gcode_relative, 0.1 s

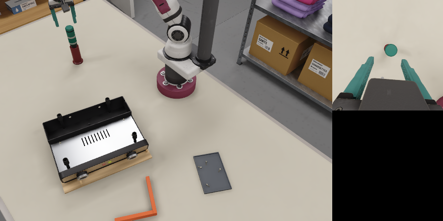R 259 -394 234, -9 -24 -97, -94 34 0, 60. Camera 692 695 970, -44 -48 -76, -75 66 1

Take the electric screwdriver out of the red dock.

G91 G1 X-4.8 Y-8.3 Z-4.5 A-0.6 B0.1 C-0.5 S59.6
